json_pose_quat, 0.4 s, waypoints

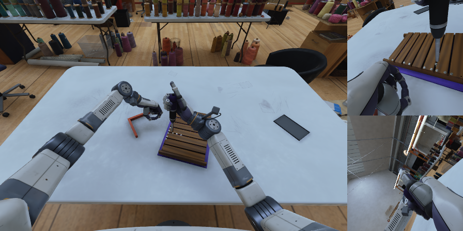R 524 54 266, -18 94 28, 98 13 17, 0, tips 67 95 78, 21 36 76, 5 35 74, -11 33 70, -29 45 71. L 606 96 55, -31 -17 -94, -49 87 0, 0, tips 18 -41 106, 20 -52 107, 7 -45 62, -10 -43 56, -22 -42 51. Base. Head 0 49. Camera 128 0 647, 65 0 -76, 0 -100 0
{"right": {"position": [0.524, 0.054, 0.266], "rotation": [0.570, -0.341, -0.493, -0.563], "gripper": 0.000, "thumb": [0.067, 0.095, 0.078], "index": [0.021, 0.036, 0.076], "middle": [0.005, 0.035, 0.074], "ring": [-0.011, 0.033, 0.070], "little": [-0.029, 0.045, 0.071]}, "left": {"position": [0.606, 0.096, 0.055], "rotation": [0.173, 0.247, -0.952, 0.047], "gripper": 0.000, "thumb": [0.018, -0.041, 0.106], "index": [0.020, -0.052, 0.107], "middle": [0.007, -0.045, 0.062], "ring": [-0.010, -0.043, 0.056], "little": [-0.022, -0.042, 0.051]}, "base": [0.000, 0.000, 0.000], "head": [0.001, 0.862]}

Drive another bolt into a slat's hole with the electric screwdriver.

{"right": {"position": [0.521, 0.055, 0.266], "rotation": [0.562, -0.338, -0.504, -0.562], "thumb": [0.064, 0.096, 0.080], "index": [0.021, 0.036, 0.071], "middle": [0.005, 0.037, 0.066], "ring": [-0.011, 0.036, 0.063], "little": [-0.029, 0.044, 0.069]}, "left": {"thumb": [0.019, -0.046, 0.103], "index": [0.020, -0.048, 0.105], "little": [-0.021, -0.041, 0.051]}, "head": [0.004, 0.862]}
